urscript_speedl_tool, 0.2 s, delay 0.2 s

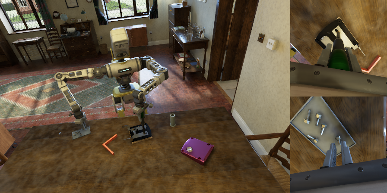R -628 946 994, 0 100 0, 4 0 100, 13. L -109 797 884, 1 100 -1, -61 -1 -79, 35. Base. Camera 987, -6 57 82, 99 11 0

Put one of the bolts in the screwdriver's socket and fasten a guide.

speedl(in_tool([0.000, 0.000, 0.000, 0.00, 0.00, 0.00]), a=5) # right
rq_move(225) # right
speedl(in_tool([0.000, 0.000, 0.000, 0.00, 0.00, 0.00]), a=5) # left
rq_move(254) # left
set_base([0.000, 0.000, 0.00])
